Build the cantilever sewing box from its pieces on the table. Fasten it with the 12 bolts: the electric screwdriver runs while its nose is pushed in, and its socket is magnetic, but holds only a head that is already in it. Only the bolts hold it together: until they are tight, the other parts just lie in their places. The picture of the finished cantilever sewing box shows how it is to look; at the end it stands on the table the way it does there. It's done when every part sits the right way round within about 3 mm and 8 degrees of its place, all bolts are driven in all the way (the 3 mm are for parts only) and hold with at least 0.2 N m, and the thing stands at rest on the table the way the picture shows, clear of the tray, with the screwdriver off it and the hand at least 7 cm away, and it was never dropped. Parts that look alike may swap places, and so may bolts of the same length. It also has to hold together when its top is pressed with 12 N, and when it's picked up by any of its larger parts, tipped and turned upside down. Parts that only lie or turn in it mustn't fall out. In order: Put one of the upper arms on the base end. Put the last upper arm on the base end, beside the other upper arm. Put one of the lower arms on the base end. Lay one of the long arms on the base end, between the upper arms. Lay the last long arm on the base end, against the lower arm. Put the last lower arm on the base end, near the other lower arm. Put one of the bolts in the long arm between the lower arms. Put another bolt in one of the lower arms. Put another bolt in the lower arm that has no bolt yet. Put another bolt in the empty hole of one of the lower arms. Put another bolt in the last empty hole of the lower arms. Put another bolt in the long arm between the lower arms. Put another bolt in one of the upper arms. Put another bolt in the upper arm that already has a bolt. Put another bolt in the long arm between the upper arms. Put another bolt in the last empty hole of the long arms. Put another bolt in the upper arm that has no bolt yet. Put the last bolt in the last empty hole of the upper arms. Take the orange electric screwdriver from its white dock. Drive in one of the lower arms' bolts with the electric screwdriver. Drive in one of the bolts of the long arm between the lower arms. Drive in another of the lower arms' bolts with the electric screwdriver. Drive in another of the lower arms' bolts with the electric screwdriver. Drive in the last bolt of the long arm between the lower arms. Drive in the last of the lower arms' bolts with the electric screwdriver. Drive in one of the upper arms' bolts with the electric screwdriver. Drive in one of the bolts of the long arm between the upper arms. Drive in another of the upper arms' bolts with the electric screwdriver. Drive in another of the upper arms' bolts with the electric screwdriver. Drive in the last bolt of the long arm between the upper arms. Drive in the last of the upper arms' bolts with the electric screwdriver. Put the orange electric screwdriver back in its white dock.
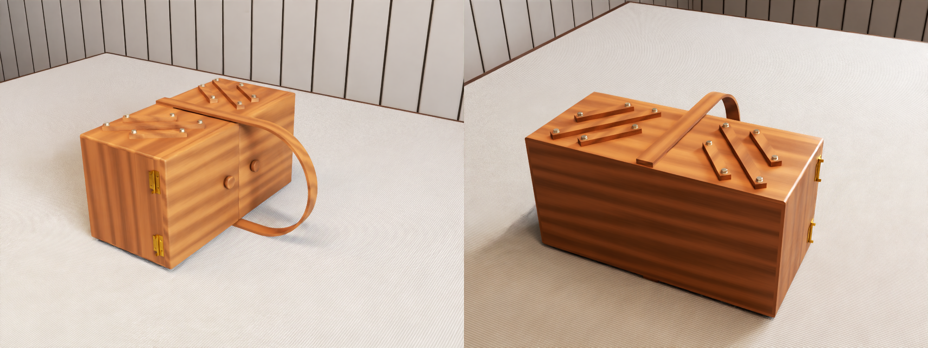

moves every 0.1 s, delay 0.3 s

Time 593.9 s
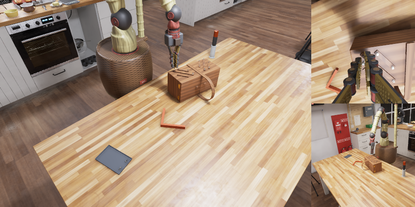C542 R524654510504599490591501542006e464505552

hold
hold
hold
hold
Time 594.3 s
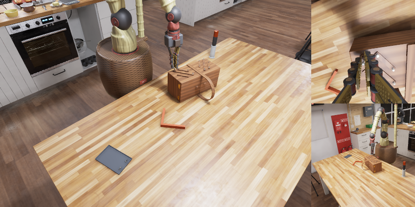C542 R523655511504599490591500542006e465506552

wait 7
R498500501
R497501502
R497501502
R497501502
R498501501
R499502500
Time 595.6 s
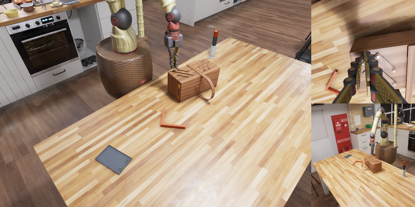C542 R523656511504599490591501542006e465506552

R500502499
hold
R499501500
R499501500
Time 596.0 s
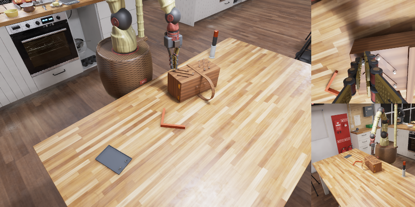C542 R523657511504599490591501542006e465506551

hold
R499501500
R498502501
R499499500
